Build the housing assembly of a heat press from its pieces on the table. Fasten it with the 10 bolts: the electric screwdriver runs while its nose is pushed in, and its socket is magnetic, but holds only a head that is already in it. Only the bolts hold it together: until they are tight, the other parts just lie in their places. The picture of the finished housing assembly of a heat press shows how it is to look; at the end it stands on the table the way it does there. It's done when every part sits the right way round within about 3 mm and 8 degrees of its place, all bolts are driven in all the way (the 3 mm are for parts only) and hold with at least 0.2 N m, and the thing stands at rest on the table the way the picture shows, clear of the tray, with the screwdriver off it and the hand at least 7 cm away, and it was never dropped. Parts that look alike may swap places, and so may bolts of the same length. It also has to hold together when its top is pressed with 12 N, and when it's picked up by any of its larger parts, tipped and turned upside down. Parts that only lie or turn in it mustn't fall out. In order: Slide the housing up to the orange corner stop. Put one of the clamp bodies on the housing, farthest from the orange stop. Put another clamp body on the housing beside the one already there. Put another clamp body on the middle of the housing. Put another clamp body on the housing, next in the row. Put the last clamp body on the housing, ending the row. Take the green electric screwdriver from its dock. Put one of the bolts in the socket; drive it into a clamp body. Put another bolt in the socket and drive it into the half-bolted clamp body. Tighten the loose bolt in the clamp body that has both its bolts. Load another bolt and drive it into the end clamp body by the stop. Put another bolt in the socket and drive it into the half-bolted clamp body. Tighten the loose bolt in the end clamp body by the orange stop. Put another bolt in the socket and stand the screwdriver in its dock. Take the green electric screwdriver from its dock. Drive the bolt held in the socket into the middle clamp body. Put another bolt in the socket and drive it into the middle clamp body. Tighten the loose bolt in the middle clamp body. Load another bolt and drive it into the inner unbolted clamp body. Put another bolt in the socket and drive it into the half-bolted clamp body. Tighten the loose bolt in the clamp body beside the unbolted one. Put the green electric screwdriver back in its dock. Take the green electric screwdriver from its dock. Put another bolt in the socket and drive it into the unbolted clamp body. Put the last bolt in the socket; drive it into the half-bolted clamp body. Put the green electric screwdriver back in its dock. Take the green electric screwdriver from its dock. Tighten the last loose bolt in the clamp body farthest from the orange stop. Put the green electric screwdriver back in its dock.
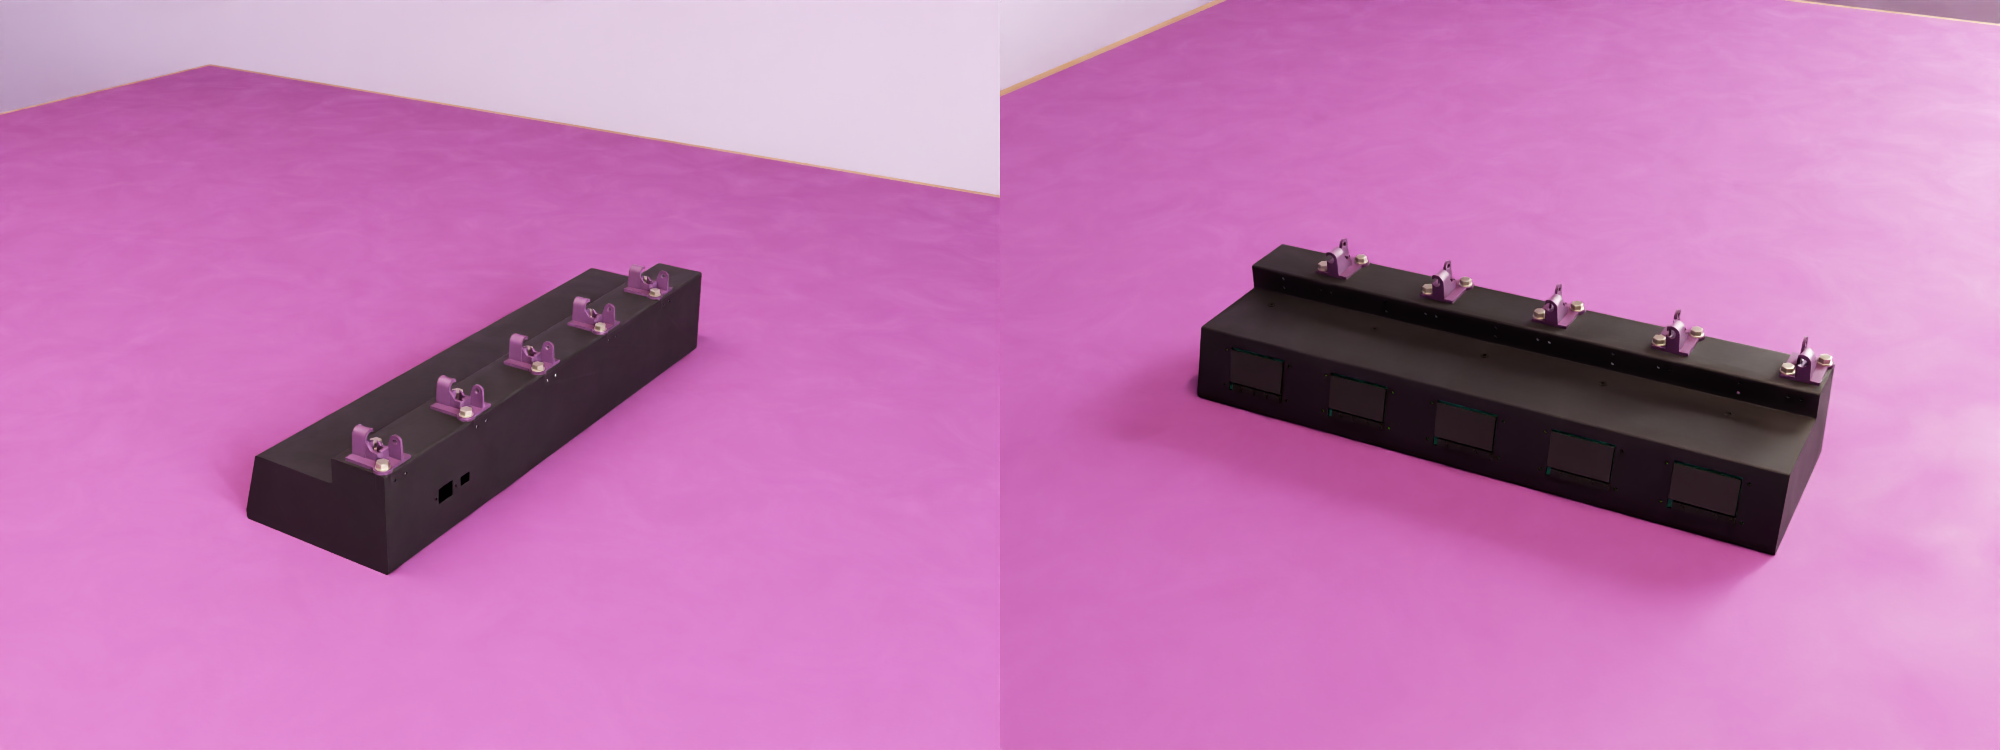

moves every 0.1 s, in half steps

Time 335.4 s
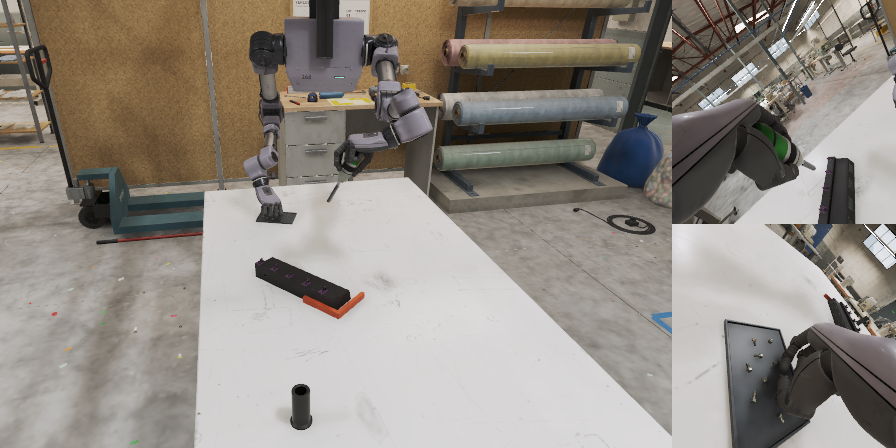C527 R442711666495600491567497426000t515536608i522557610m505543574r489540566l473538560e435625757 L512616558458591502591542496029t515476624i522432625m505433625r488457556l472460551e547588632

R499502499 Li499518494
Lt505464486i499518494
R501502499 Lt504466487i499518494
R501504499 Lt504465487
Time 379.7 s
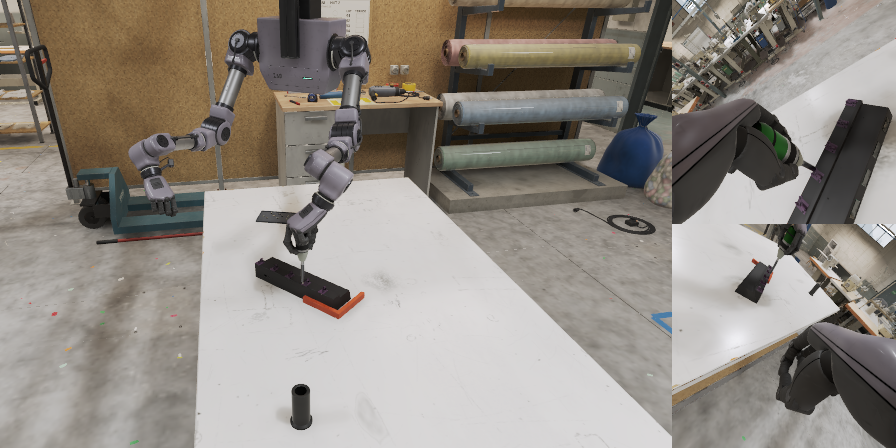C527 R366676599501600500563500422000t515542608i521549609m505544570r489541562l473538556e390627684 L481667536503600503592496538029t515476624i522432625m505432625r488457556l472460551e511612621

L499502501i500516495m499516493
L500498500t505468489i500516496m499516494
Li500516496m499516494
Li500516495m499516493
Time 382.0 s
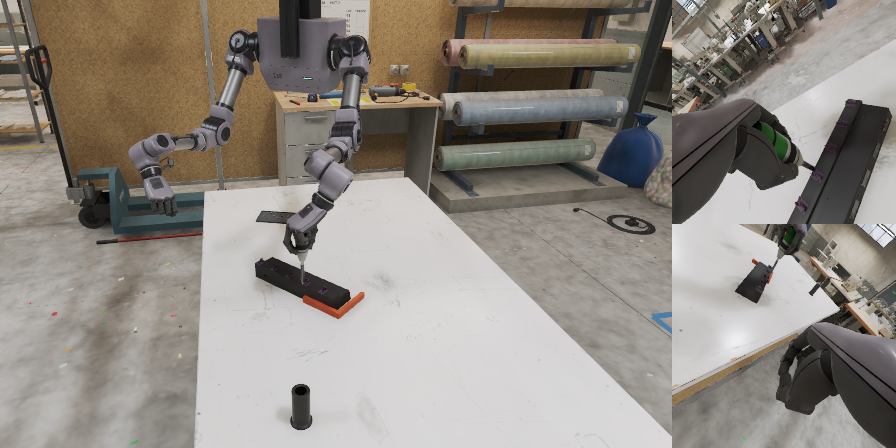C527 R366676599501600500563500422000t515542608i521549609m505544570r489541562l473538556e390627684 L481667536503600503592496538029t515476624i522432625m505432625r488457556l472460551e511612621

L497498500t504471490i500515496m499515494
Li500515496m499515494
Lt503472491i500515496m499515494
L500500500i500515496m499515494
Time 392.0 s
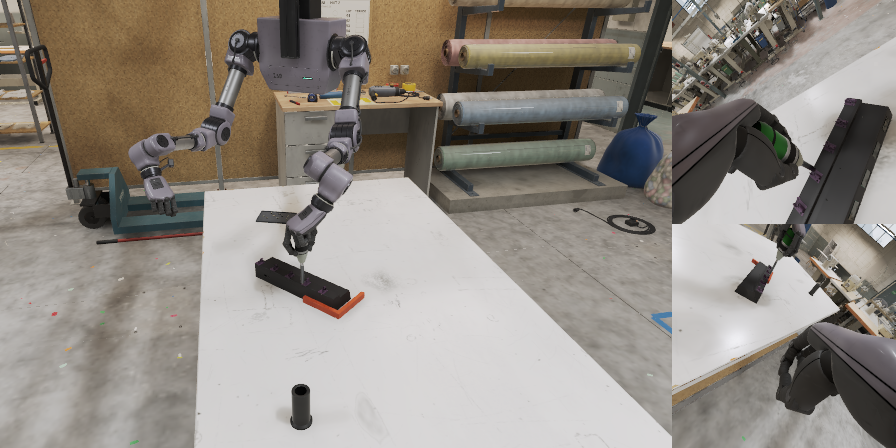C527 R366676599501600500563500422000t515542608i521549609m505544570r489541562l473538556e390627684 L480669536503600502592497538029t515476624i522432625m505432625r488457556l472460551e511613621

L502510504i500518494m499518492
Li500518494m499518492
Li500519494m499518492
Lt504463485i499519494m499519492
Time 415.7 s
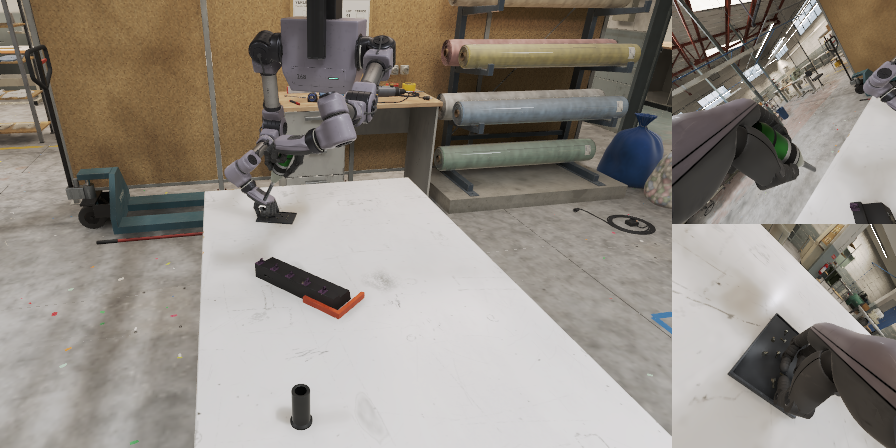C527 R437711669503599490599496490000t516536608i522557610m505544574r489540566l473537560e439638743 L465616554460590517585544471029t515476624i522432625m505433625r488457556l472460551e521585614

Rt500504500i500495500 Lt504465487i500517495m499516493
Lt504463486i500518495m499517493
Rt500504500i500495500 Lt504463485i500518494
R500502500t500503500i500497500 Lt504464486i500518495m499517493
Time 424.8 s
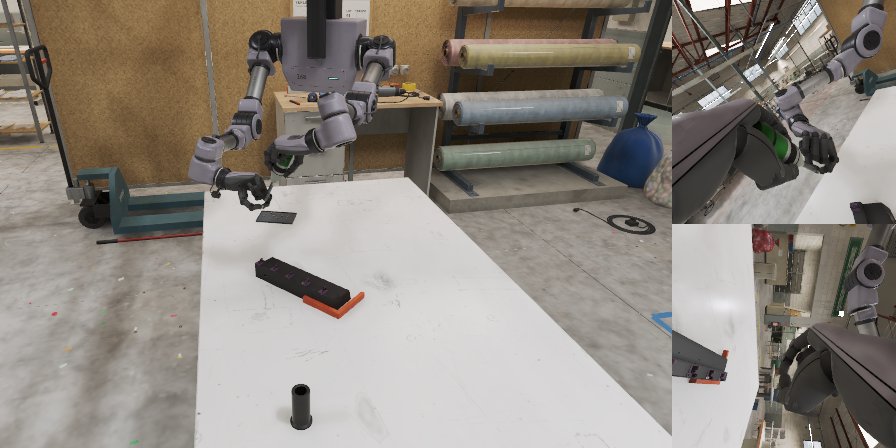C527 R451648559551551431586476545000t516540608i521551609m505544566r488542559l472539553e425614656 L465616554460590517585544471029t515476624i522432625m505432626r488457556l472460551e521585614

Li500514496m499514495
Li500514496m499513495
Lt503472491i500513496m499513494
Li500513496m499513495
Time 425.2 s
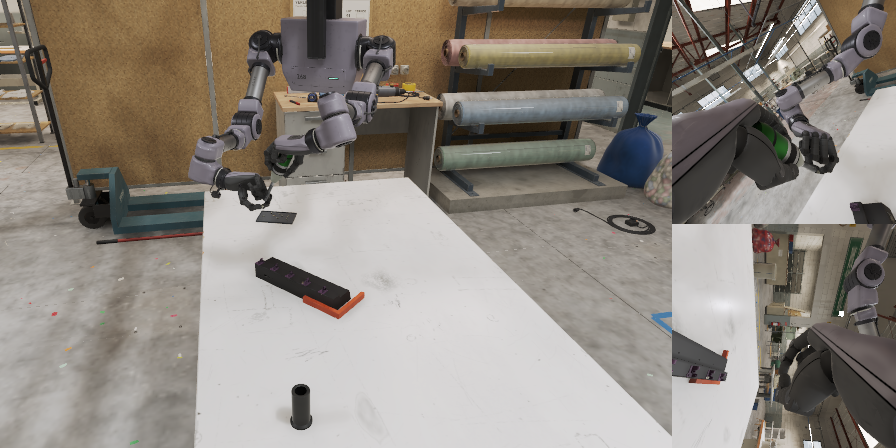C527 R451648559551551431586476545000t516540608i521551609m505544566r488542559l472539553e425614656 L465616554460590517585544471029t515476624i522432625m505433625r488457556l472460551e521585614

Li500514496m499513494
Lt504467488i500515496m499515494
Lt504466487i500516495m499516493
Lt504465487i500517495m499516493
Rt501503499 Li500517495m499516493
Li500517495m499516493
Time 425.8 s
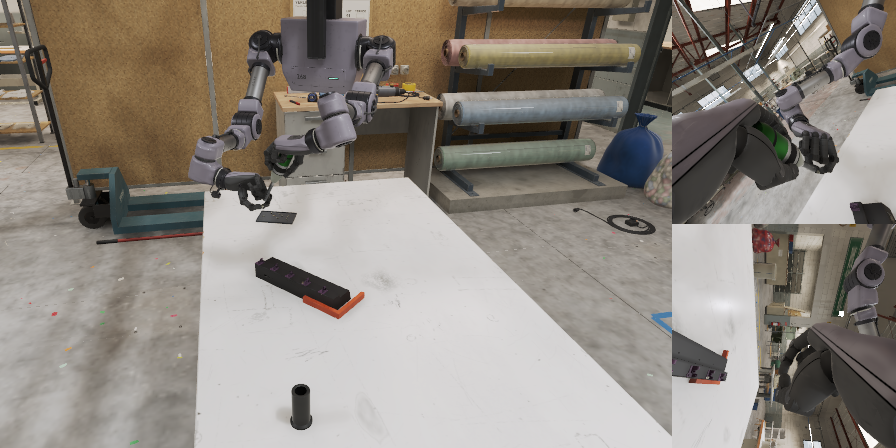C527 R451648559551551431586476545000t516540608i521551609m505544566r488542559l472539553e425614656 L465616554460590517585544471029t515476624i522432625m505433625r488457556l472460551e521585614

Lt504467488i500516495m499515494
Rt501504499 Lt504468488i500515495m499515494
Lt504469489i500515496m499515494
Lt504468489i500515496m499514494
Lt504466488i500516496m499515494
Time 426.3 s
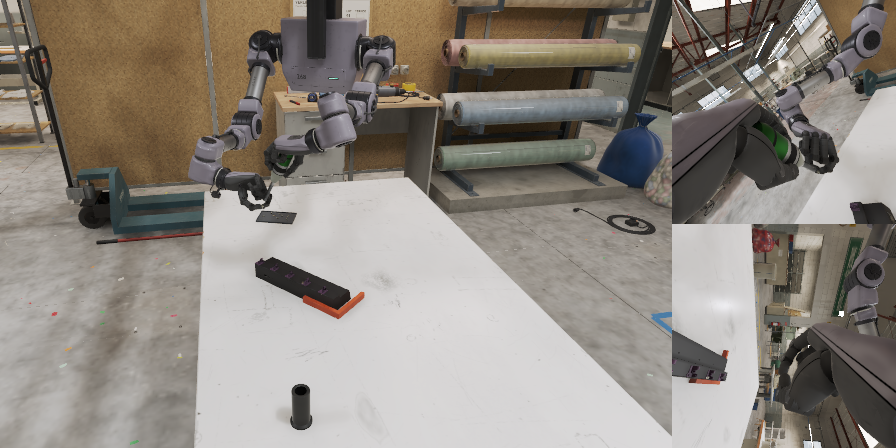C527 R451648559551551431586476545000t516540608i521551610m505544566r488542559l472539553e425614656 L465616554460590517585544471029t515476624i522432625m505433625r488457556l472460551e521585614

Li500516495
Lt504468488i500516495m499515494
Lt504469489i500515495m499514494
Lt503470490i500514496m499514495
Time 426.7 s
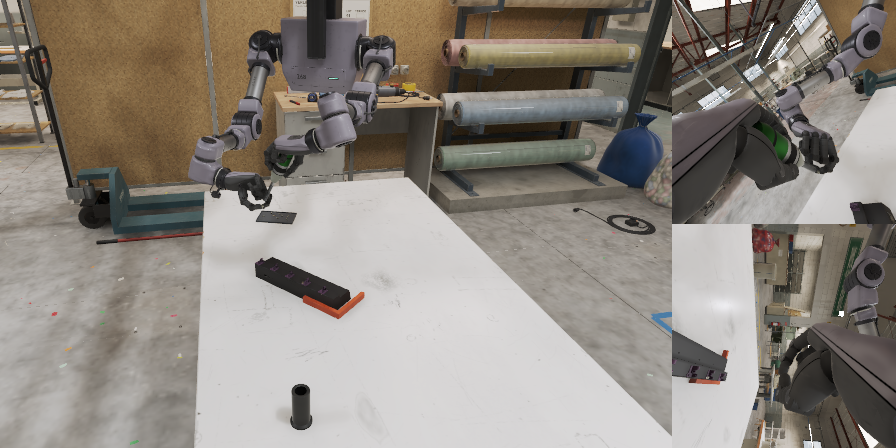C527 R451648559551551431586476545000t516540608i521551610m505544566r488542559l472539553e425614656 L465616554460590517585544471029t515476624i522432625m505433625r488457556l472460551e521585614

Lt504469489i500515496m499514494
Lt504468489i500515496m499515494
Lt504469489i500515496m499514494
Li500515495m499514494
Lt503470490i500514496m499514495
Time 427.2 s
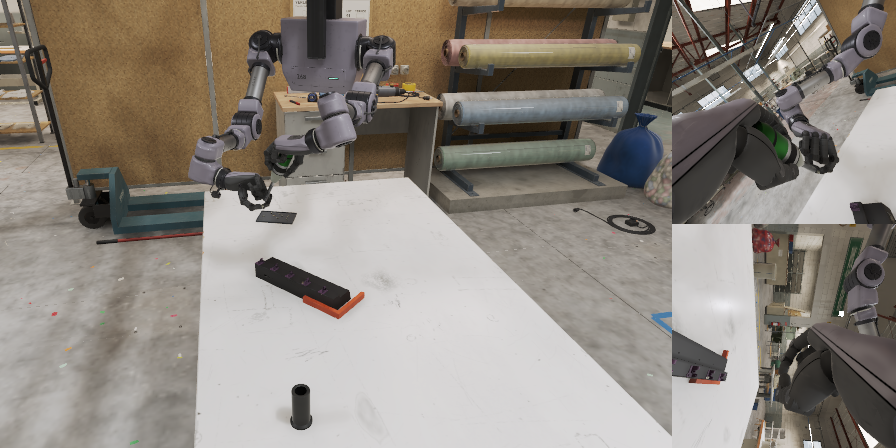C527 R451648559551551431586476545000t516540608i521551610m505544566r488542559l472539553e425614656 L465616554460590517585544471029t515476624i522432625m505433625r488457556l472460551e521585614

Lt504468489i500515496m499515494
Li500515496m499515494
Lt504469489i500515496m499514494
Lt503470490i500514496m499514495
Lt503471490i500514496m499514495
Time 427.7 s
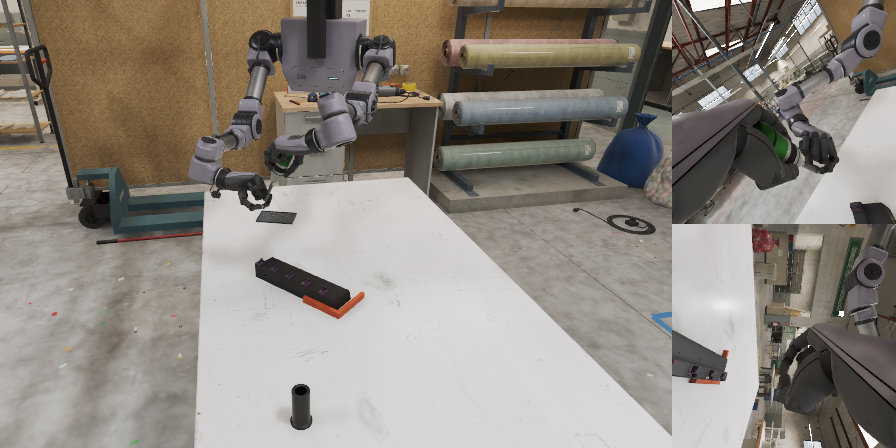C527 R451648559551551431586476545000t516540608i521551610m505544566r488542559l472539553e425614656 L465616554460590517585544471029t515476624i522432626m505432626r488457556l472460551e521585614

Li500514496m499514495
Li500514496m499514494
Lt504469490i500515496m499515494
Lt504469489i500515496m499515494
Li500515496m499515494
Li500515495m499514494
Li500515495m499514494
Li500515495m499515494
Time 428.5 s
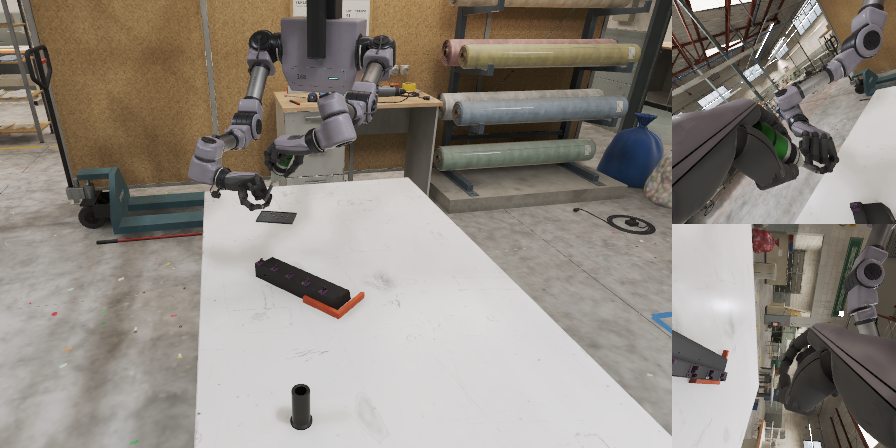C527 R451648559551551431586476545000t516540608i521551610m505544566r488542559l472539553e425614656 L465616554460590517585544471029t515476624i522432625m505433625r488457556l472460551e521585614

Li500515496m499515494
Lt504466487i500516495m499516493
Lt504465487i500517495m499516493
Li500517495m499516493
Li500517495m499516493
Lt504467487i500516495m499516493
Rt501503499 Lt504468488i500516495
Lt504469489i500515496m499515494
Lt504467488i500516495
R501498499499500501500 Li500516495m499516493
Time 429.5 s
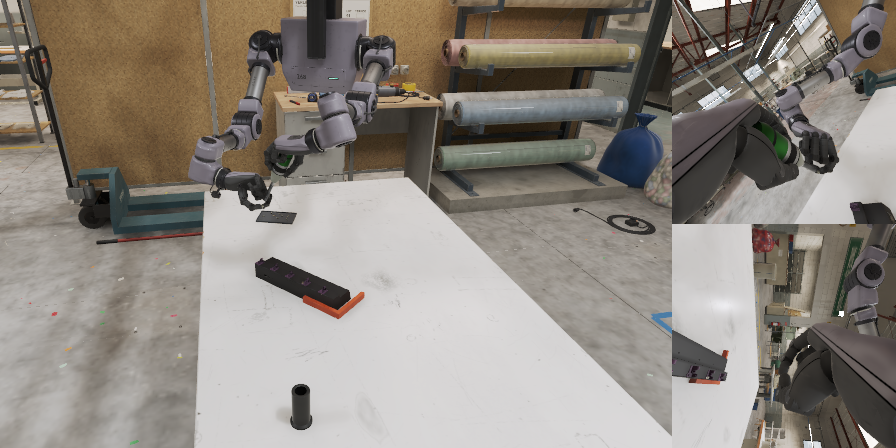C527 R451648559551551430586476545000t516540608i521551610m505544566r488542559l472539553e425614656 L465616554460590517585544471029t515476624i522432625m505433625r488457556l472460551e521585614

R501492499499498504500 Lt504468489i500516496m499515494
R503488497499498504500 Lt504469489i500515496m499515494
R501486496497498506500 Li500515496m499515494
R500488494499498507500 Lt503470490i500515496m499514495
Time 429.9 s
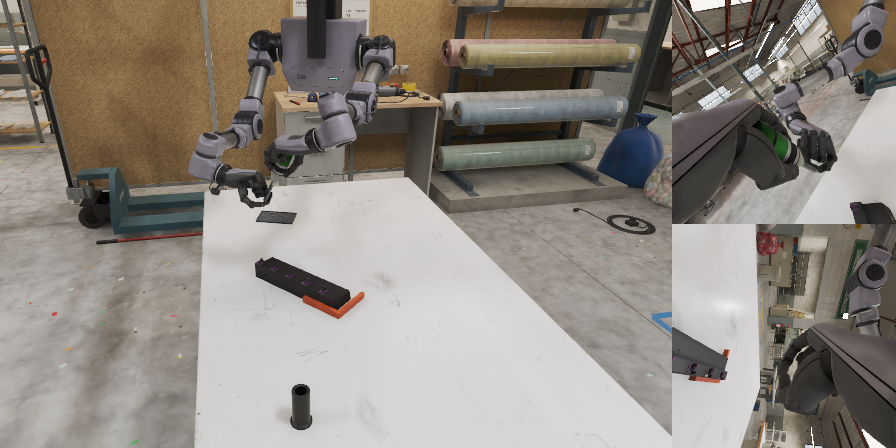C527 R451646559550552431586480547000t516540608i521551610m505544566r488542559l472539553e426614656 L465616554460590517585544471029t515476624i522432626m505433625r488457556l472460551e521585614

R500488494 Lt503471491i500514496m499514495
R500490497 Lt503472491i500514496m499513495
R503494500499500501500 Li500514496m499513494
R506498500 Lt503473491i500513496m499513495
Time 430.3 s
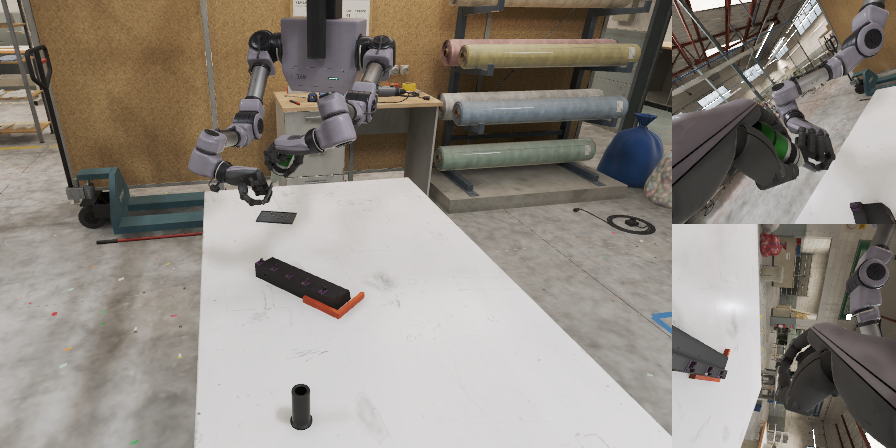C527 R452644558549553431586482547000t516540608i521551610m505544566r488542559l472539553e426613655 L465616554460590517585544471029t515476624i522432626m505433625r488457556l472460551e521585614

R504498498 Lt503470490i500515496m499514494
R501498499 Lt503467488i500516495m499515494
R500498500 Lt503466487i500516495m499516493
R501498501 Li500516495m499516493
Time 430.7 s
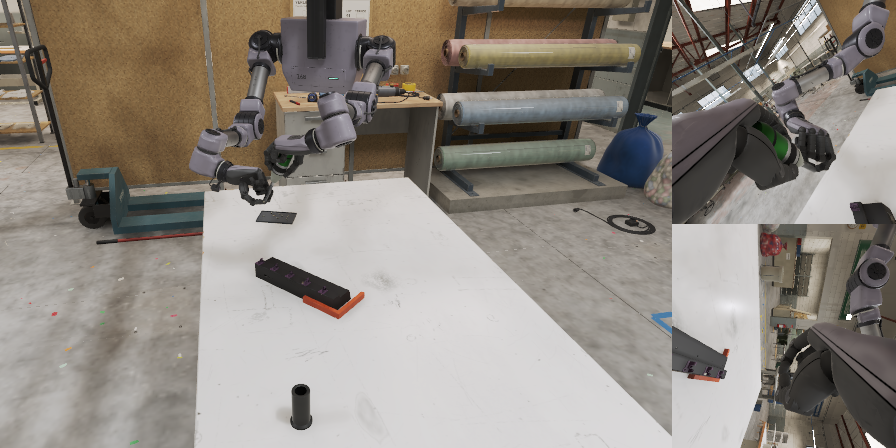C527 R452644558549553430586482547000t516540608i521551610m505544566r488542559l472539553e427613655 L465616554460590517585544471029t514476624i522432625m505433625r488457556l472460551e521585614

R503498500 Li500516495m499516493
R503498500 Li500516495m499516493
R503498500 Li500516495m499516493
R503498500 Lt505468488i500516495m499516493
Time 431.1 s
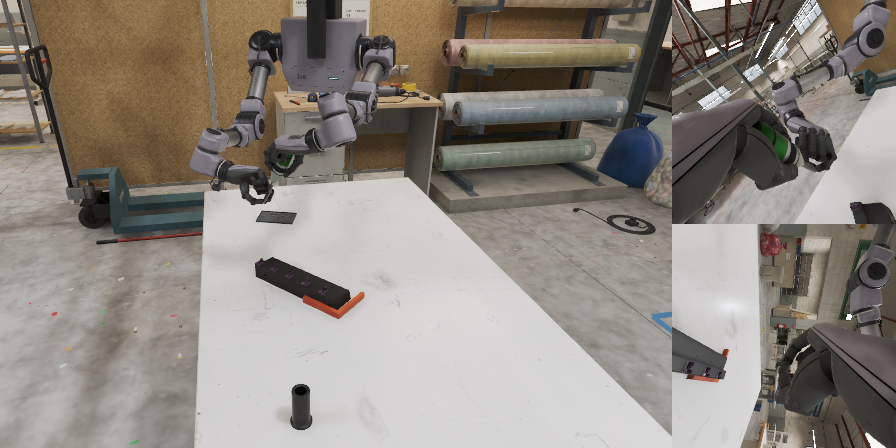C527 R453644559549553430586482547000t516540608i521551610m505544566r488542559l472539553e427614656 L465615554460590517585544471029t514476624i522432625m505433625r488457556l472460551e521585614

R503496497 Lt504469489i500515496m499515494
R503496497 Li500515496m499515494
R500498500 Lt504467488i500516495
L500498500i500516495m499515493
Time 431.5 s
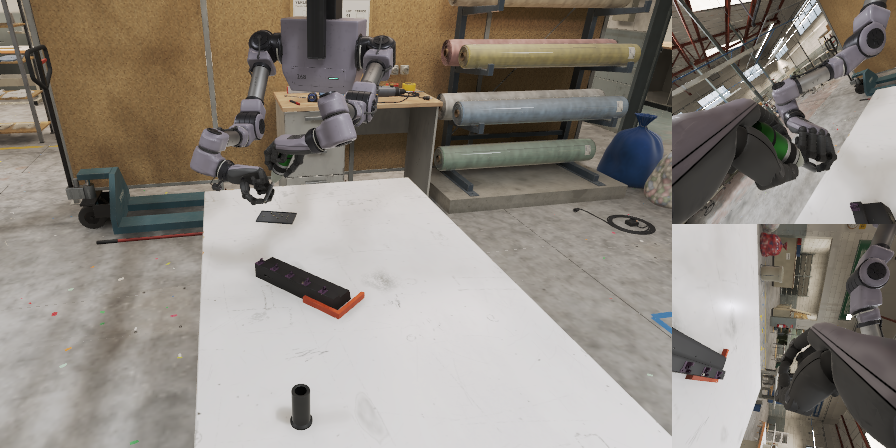C527 R453643559549553430586482547000t516540608i521551610m505544566r488542559l472539553e427614656 L465615554460590517585544471029t514476624i522432625m505433625r488457556l472460551e521585614

R499500499 Li500516495m499515493
Li500516495
Li500516495m499515494
Li500516495m499515494
R500500500 Li500516495m499516494
Lt504466487i500516495m499516493
Li500516495m499516493
Li500516495m499516493
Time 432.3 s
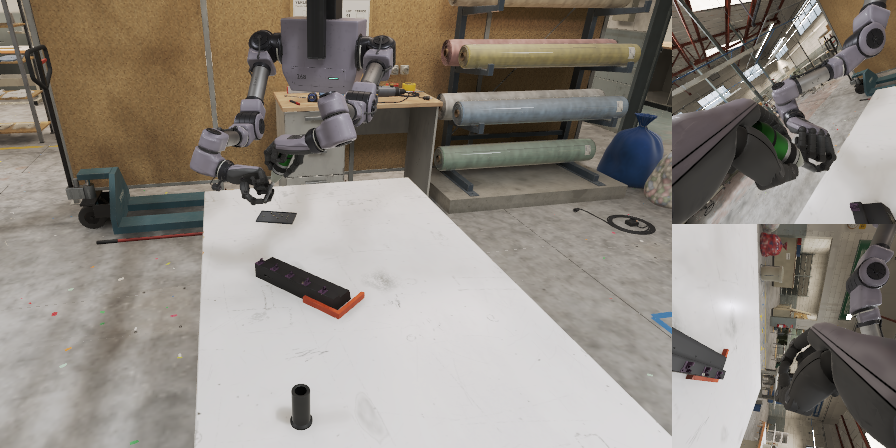C527 R453643558549553430586482547000t516540608i521551610m505544566r488542559l472539553e427614655 L465615554460590517585544471029t514476624i522432625m505432625r488457556l472460551e521585614

L499498499i500516495m499516493
L497500497i500516495m499516493
L498500496i500516495m499516493
L501500499i500516495m499516493
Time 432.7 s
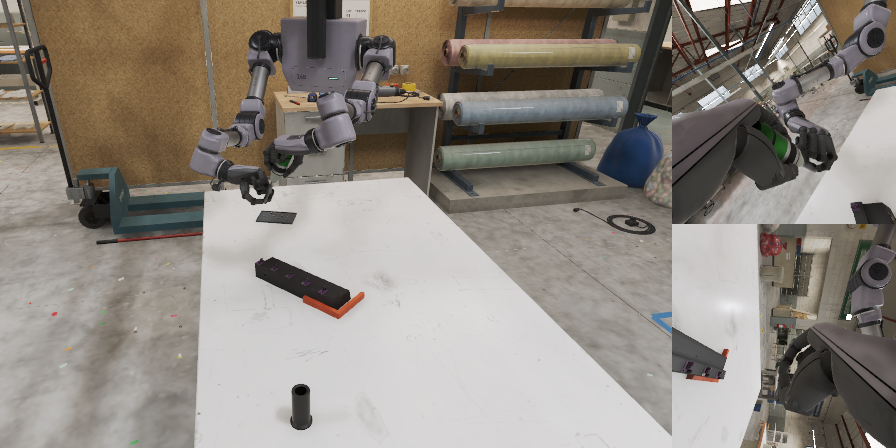C527 R453643558549553430586482547000t516540608i521551610m505544566r488542559l472539553e427614656 L464615554460590517585544471029t514476624i522432625m505432625r488457556l472460551e521584613

L503500500500498500500i500517495m499516493
Rt500503499 L500500503501496499500i500517495m499516493
L499500501503496500500t505466487i500517495m499516493
L499498501503496500500t505468488i500516495m499516494
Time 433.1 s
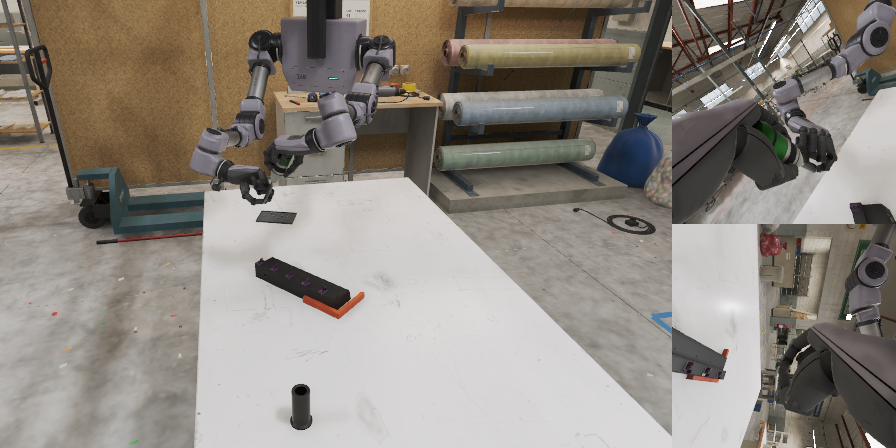C527 R453644558549553431586482547000t516540608i521551610m505544566r488542559l472539553e427614655 L465616554460590517586544473029t515476624i522432625m505433625r488457556l472460551e521587614

L499500499503494500500t504468489i500516495m499515494
L497500500504492498500t504469489i500515495m499515494
Rt500503498 L497500500504492498500t504467488i500516495m499516494
L499500499504492498500t504468488i500516495m499515494
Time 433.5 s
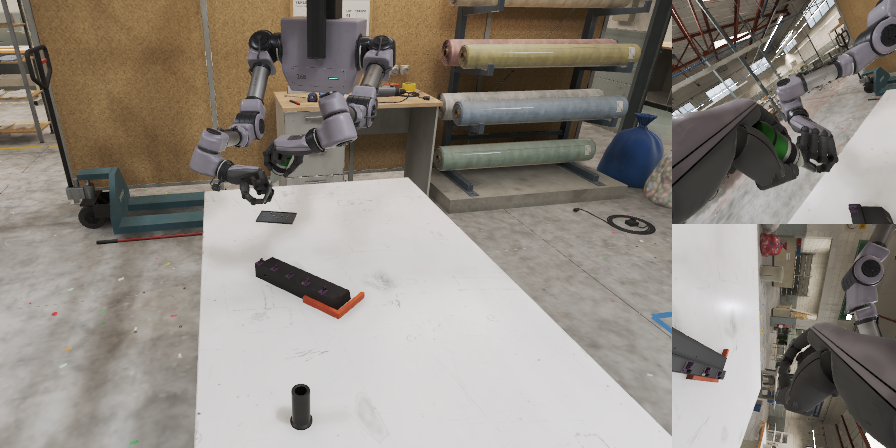C527 R453644558549553431586482547000t515540608i521551609m505544566r488542559l472539553e427614655 L464616554460590517588543479029t515476624i522432625m505433625r488457556l472460551e521589615

L499502499504490498500i500516495m499515494
L500500500504488498500i500516496m499515494
L499500501507484498500t504465487i500517495m499516493
L499500501511480497500i500517495m499517493
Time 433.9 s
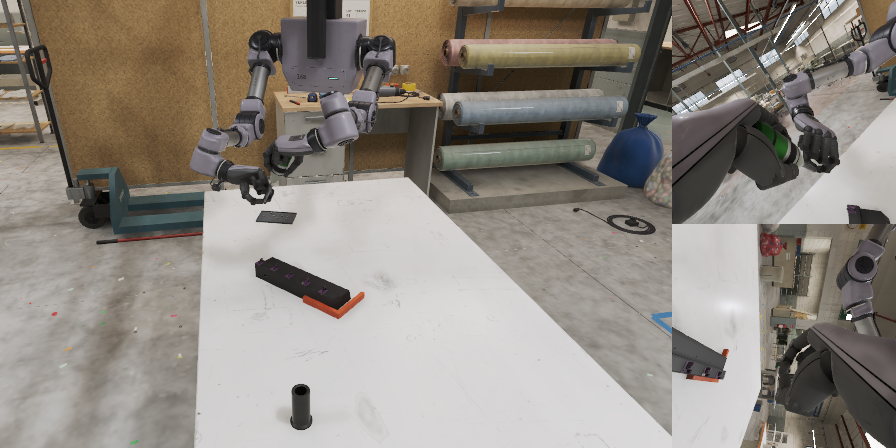C527 R453644558549553431586482547000t515539608i521550609m505544566r488542559l472539553e427614655 L464616554459590517590543491029t515476624i522432625m505432625r488457556l472460551e522594617

L500500500512476495500t504466487i500517494m499516493
L500500500512474495500t504468488i500516495m499516494
L500500500512470495500t504468489i500516496m499515494
L499500499515468495500i500516496m499515494
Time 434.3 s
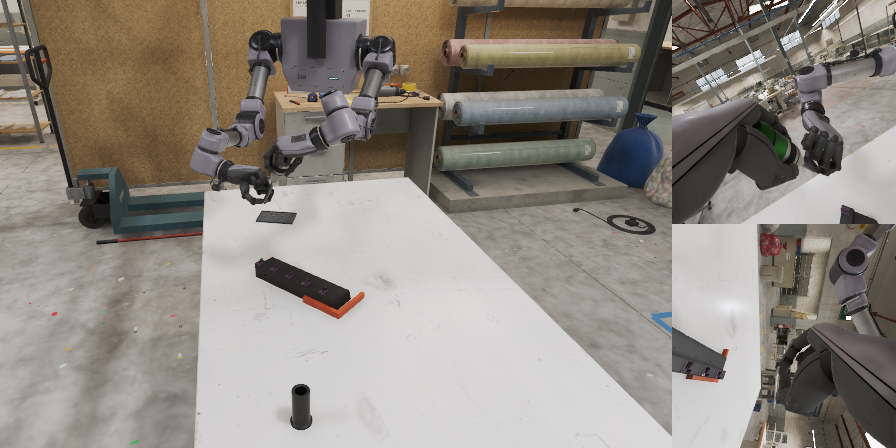C527 R453643558549553431586482547000t515539608i521550609m505544566r488542559l472539553e427614655 L464616554459590518591539514029t515476624i522432626m505432625r488457556l472460551e522601622

L499500499515466495500t504468488i500516495
L499500499515466495500t503469489i500516495m499515494
L499500499515468495500t503470489i500515495m499515494
L499500499517468493500t504468488i500516495
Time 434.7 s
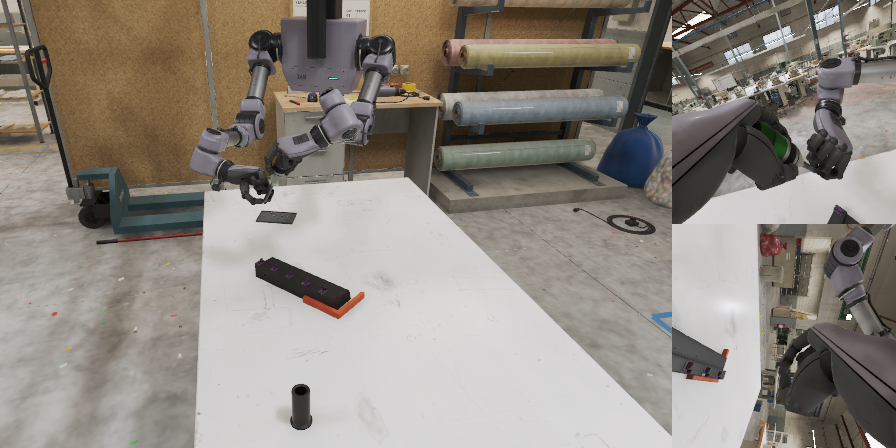C527 R453643558549553431586482547000t515540608i521550609m505544566r488542559l472539553e427614655 L464616554459589519586531540029t514476624i522432625m505432625r488457556l472460551e520607627

Rt502504499 L499500499515466492500t504467488i500516495m499516493
L499500499514468494500t505465487i500517495m499517493
L499500499514470494500i500517495m499517493
L499500499512470495500i500517495m499517493
